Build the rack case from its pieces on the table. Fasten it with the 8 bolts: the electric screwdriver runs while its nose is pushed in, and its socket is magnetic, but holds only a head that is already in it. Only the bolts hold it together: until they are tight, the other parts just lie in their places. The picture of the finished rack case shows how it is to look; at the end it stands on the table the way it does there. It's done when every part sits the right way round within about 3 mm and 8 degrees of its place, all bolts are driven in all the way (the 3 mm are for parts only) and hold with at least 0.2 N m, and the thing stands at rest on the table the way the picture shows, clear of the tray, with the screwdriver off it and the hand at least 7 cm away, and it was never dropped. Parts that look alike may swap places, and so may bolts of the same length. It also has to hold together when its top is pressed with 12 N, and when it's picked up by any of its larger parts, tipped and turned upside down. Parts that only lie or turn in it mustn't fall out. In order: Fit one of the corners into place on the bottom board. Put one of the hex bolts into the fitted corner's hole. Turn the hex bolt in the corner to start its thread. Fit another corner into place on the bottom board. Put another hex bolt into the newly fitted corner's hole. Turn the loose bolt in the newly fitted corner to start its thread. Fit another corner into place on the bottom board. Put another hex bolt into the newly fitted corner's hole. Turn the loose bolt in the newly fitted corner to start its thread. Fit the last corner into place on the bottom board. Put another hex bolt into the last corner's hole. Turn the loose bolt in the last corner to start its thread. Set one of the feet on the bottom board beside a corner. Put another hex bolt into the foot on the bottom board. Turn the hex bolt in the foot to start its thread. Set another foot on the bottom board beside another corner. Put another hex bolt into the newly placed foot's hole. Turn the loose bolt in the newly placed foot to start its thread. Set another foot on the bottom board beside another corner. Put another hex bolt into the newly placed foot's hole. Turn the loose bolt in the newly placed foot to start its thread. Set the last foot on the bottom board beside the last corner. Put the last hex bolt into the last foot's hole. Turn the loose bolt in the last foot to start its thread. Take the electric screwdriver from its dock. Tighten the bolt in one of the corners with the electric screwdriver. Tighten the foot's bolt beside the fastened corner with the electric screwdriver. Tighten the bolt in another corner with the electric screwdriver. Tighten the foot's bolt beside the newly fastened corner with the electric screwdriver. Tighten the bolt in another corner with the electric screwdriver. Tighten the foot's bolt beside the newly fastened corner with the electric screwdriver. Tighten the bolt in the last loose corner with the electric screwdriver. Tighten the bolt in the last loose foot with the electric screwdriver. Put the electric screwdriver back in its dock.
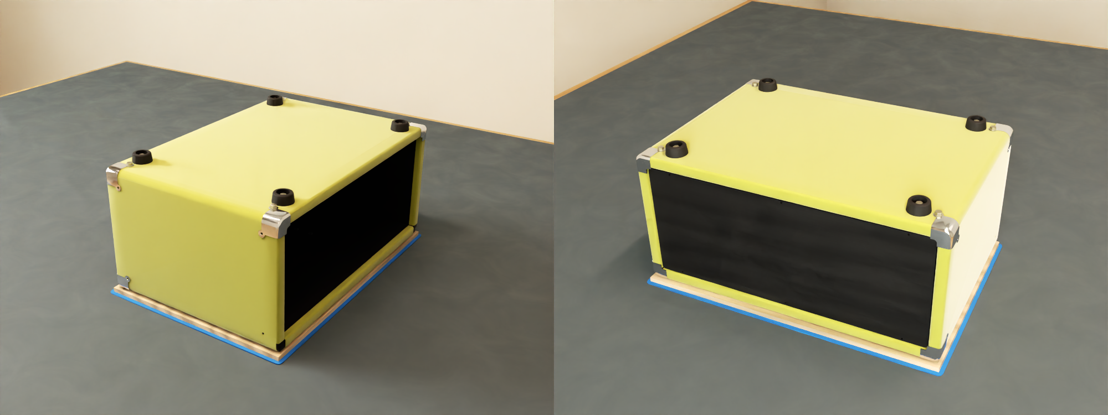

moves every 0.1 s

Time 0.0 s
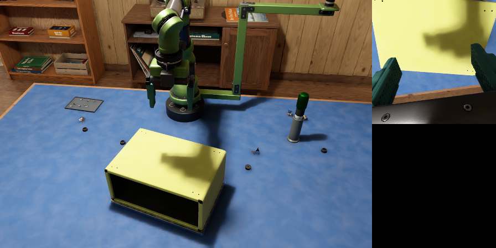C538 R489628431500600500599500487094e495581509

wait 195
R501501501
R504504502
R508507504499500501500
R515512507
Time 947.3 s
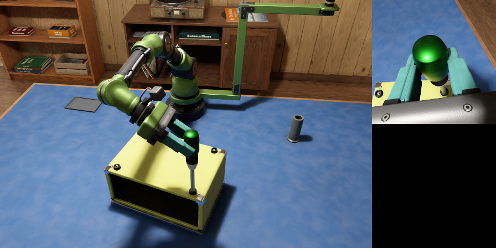C538 R505630391582551474470499405037e477604481

hold
hold
R500510499
hold
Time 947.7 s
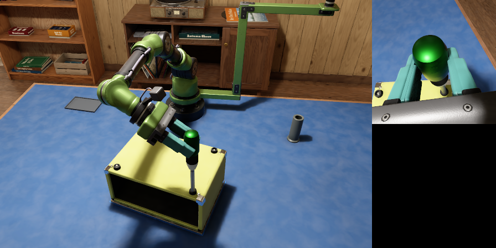C538 R505630391582551474470499405037e477604481

R500510499
hold
hold
R500510499
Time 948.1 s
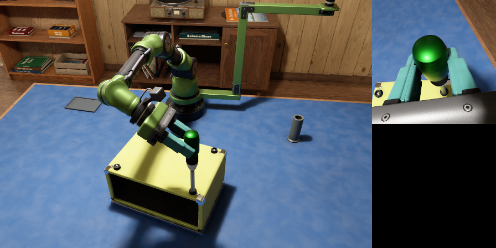C538 R505630391582552474470499405037e477604481

hold
hold
hold
R500510499
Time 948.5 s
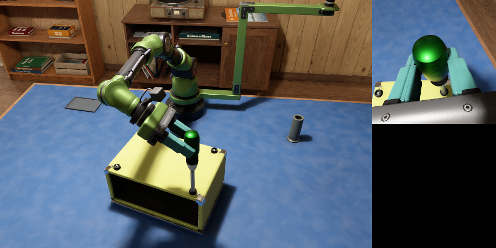C538 R505630391582552474471499404037e477604481

hold
hold
hold
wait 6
Re504500498
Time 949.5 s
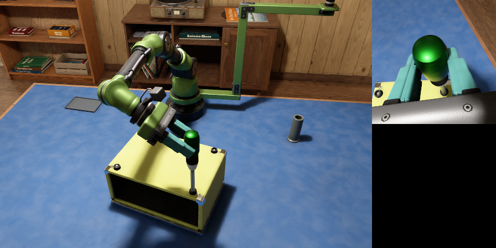C538 R505630391582552474470499405037e477604481

hold
hold
hold
hold
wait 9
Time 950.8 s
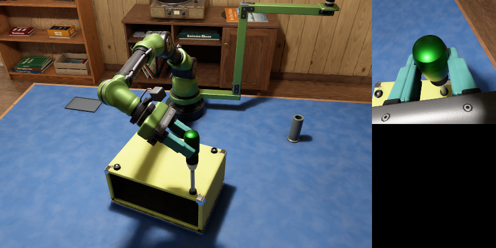C538 R505630391582552474470499405037e478603481

hold
hold
hold
hold
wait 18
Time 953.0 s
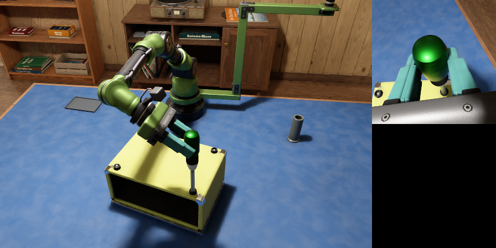C538 R505630391582552474470499405037e478603481

hold
hold
hold
hold
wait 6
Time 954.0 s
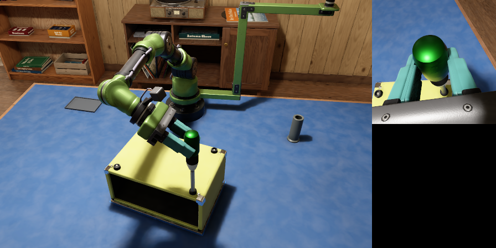C538 R505630391582552474470499405037e478603481

R500508499
R501504498
R501500498
R501497499
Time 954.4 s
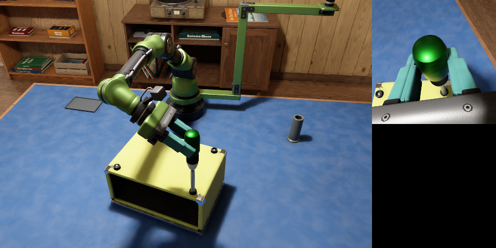C538 R505629391581552475470500405037e478604480

R500495499
R498490500500501500500
R493485503
R484488506499501500500
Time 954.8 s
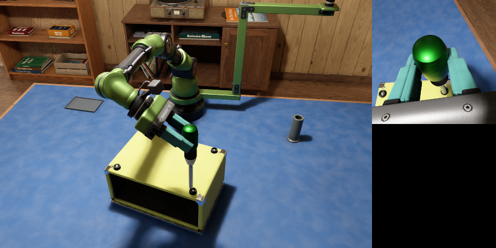C538 R503626391581553474469500405037e478604480

R475492509500502500500
R465494513500503500500
R457496516500504500500
R452497518500504500500
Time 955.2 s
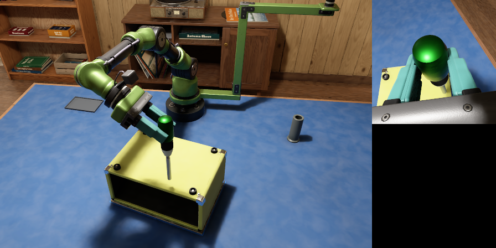C538 R487624398579553470464500407037e473601485

R451497520500504500500
R449497520500504500500
R449497519500504500500
R451498519500504500500
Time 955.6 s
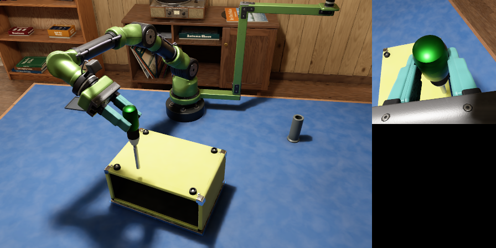C538 R465622407577553465458500409037e465600491

R455499519500503500500
R460500517500503500500
R467502513500503500500
R476506509500502500500
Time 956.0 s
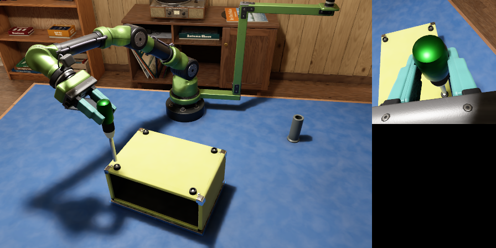C538 R449623414575553461454500411037e457603494

R485507506
R493505503
R497503501
hold
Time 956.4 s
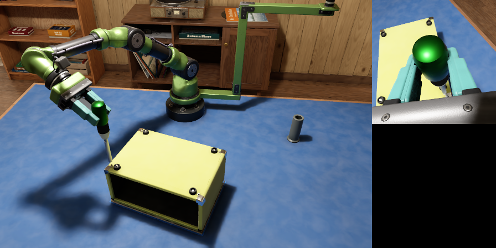C538 R446625415575553461454500411037e455604494

hold
hold
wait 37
R500501500
R501504501
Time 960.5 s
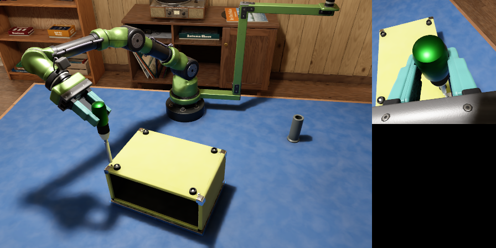C538 R446626415575553461454500411037e455604494

R501506501
R500504501
R499502500
R499501500500501500500
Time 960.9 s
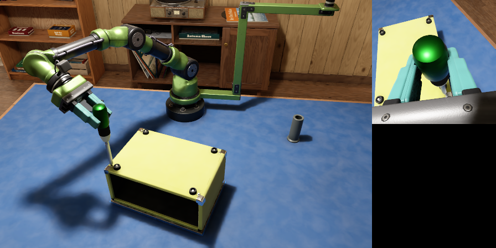C538 R446628415575553461454500411037e455604495

hold
hold
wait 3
R500500500
R501503500
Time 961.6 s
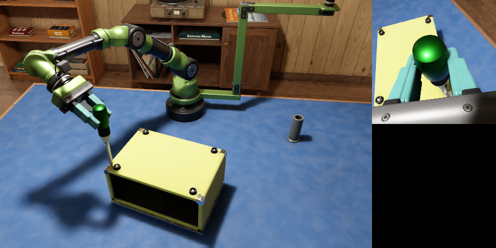C538 R446628415575553460453500412037e455603495

R501506500
R500507500
R499510500
R499510500
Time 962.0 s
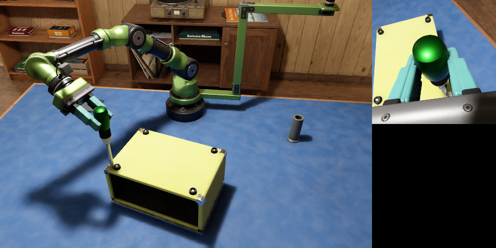C538 R446630415575553460453499412037e456603496

hold
R499510501
hold
hold
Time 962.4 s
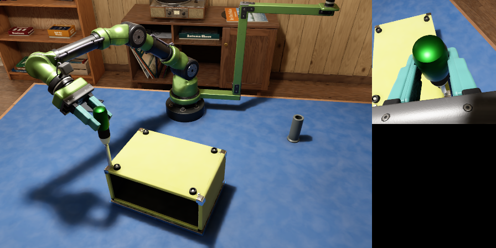C538 R446630416574553459453498412037e456602496

R501510499
hold
hold
hold
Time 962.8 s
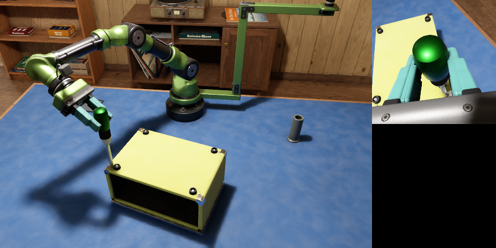C538 R446631415575552460453499412037e455603496

R500508499
hold
R501509500
hold
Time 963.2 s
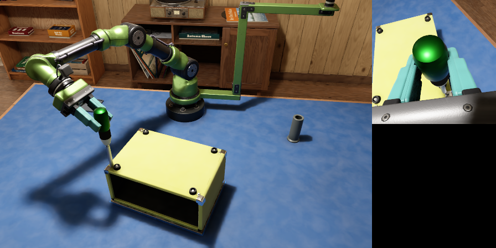C538 R446631415575552460453499412037e456602496

R500509501
hold
R499509500
hold
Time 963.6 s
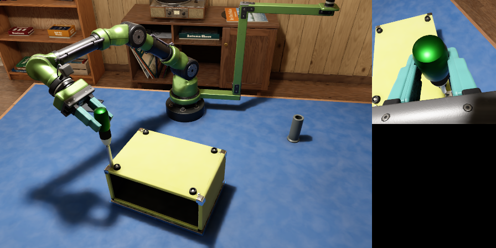C538 R446631416575552459453498412037e456602496

R499509500
hold
R500510499
hold
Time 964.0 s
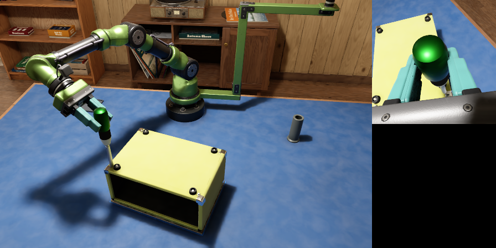C538 R446631416575552459453499412037e456602496

hold
hold
hold
hold
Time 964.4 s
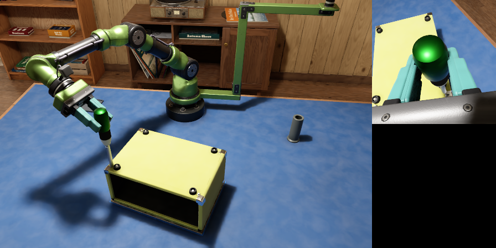C538 R446631415575552460453499412037e456602496

hold
hold
R500509500
R500510500
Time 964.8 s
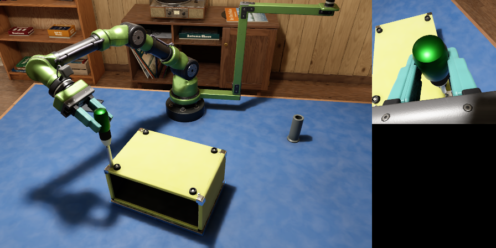C538 R446631415575552460453499412037e456602496

hold
hold
hold
hold
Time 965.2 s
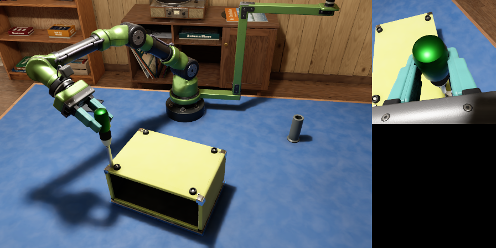C538 R446631416575552460454498411037e455603496

hold
hold
hold
hold
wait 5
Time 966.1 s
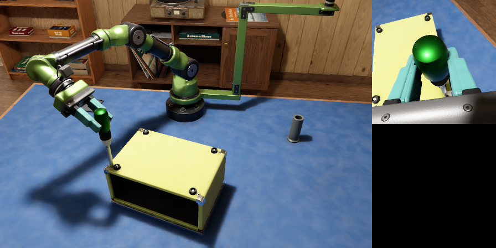C538 R446631416575552460453498412037e456602496

hold
hold
hold
hold
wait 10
